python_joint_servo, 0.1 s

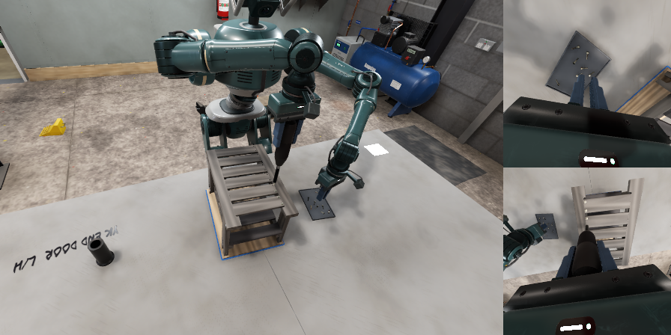R joints 112 24 -92 72 -73 102 -130, 523 -124 380, 0 0 -100, 0 -100 0, 37. L joints 87 22 -111 74 -83 64 62, 533 101 73, 1 -9 -100, 20 -97 9, 12. Torso joints 397. Base. Camera 914 -435 735, -63 36 -69, 41 90 10
right.servo_j([1.946, 0.415, -1.603, 1.264, -1.276, 1.789, -2.267])
right.gripper.move(0.037)
left.servo_j([1.524, 0.385, -1.938, 1.295, -1.442, 1.112, 1.087])
left.gripper.move(0.012)
torso.move(0.397)
base.move(0.000, 0.000, 0.000)

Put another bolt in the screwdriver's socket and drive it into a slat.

right.servo_j([1.947, 0.416, -1.602, 1.267, -1.277, 1.788, -2.264])
right.gripper.move(0.000)
left.servo_j([1.475, 0.274, -1.977, 1.123, -1.464, 1.142, 1.173])
